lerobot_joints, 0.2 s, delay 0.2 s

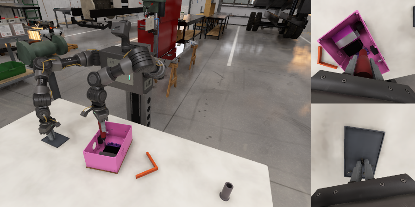R joints 95 21 -128 79 -55 12 -141, 590 -241 18, 0 0 -100, 93 37 0, 10. L joints 121 13 -125 104 -57 22 -31, 515 135 198, 0 1 -100, -50 -87 -1, 35. Torso joints 687. Base. Camera 1080 709 838, -78 -35 -53, -43 90 4
{"right_j1.pos": 95.5, "right_j2.pos": 20.6, "right_j3.pos": -128.4, "right_j4.pos": 79.2, "right_j5.pos": -54.8, "right_j6.pos": 11.6, "right_j7.pos": -141.3, "right_grip.pos": 9, "left_j1.pos": 120.6, "left_j2.pos": 13.0, "left_j3.pos": -125.4, "left_j4.pos": 104.4, "left_j5.pos": -57.0, "left_j6.pos": 21.7, "left_j7.pos": -31.5, "left_grip.pos": 32, "t1.pos": 686.5, "forward.pos": 0.0, "left.pos": 0.0, "turn_left.pos": 0.0}

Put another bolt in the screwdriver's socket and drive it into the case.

{"right_j1.pos": 95.0, "right_j2.pos": 20.5, "right_j3.pos": -128.6, "right_j4.pos": 78.7, "right_j5.pos": -54.5, "right_j6.pos": 11.4, "right_j7.pos": -141.5, "right_grip.pos": 9, "left_j1.pos": 120.3, "left_j2.pos": 12.9, "left_j3.pos": -125.5, "left_j4.pos": 104.3, "left_j5.pos": -57.0, "left_j6.pos": 21.5, "left_j7.pos": -31.5, "left_grip.pos": 20, "t1.pos": 686.7, "forward.pos": 0.0, "left.pos": 0.0, "turn_left.pos": 0.0}
